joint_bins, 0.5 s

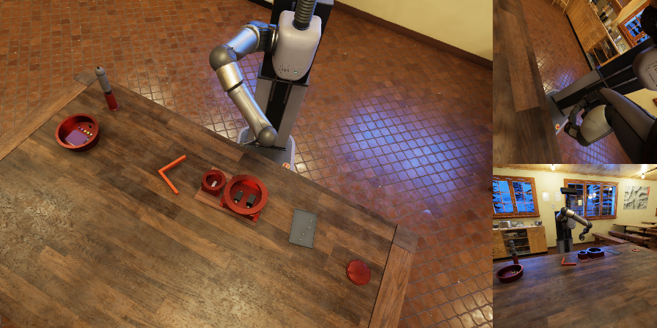R joints 111 23 47 93 137 84 37, 396 -89 132, 2 1 -100, -98 -18 -2, 0, tips 15 34 90, 16 45 91, 6 37 56, -8 35 50. Torso joints 772. Base. Camera 1139 -128 1168, -52 1 -85, -14 98 10

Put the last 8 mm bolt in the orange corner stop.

129 129 128 129 128 128 128 0 128 128 128 128 128 128 128 128 128 128 128 128 128 127 127 128
